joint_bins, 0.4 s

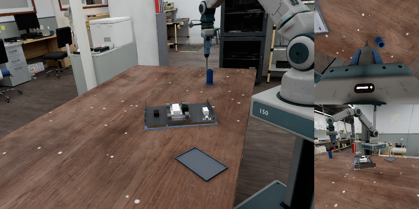R joints 99 42 -2 75 2 63 -71, -50 -601 221, 0 0 -100, -51 -86 0, 34. Torso joints 525. Base. Camera 864 394 497, -45 -80 -40, -85 52 -7

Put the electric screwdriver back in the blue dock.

143 160 127 66 129 158 113 0 128 128 128 128
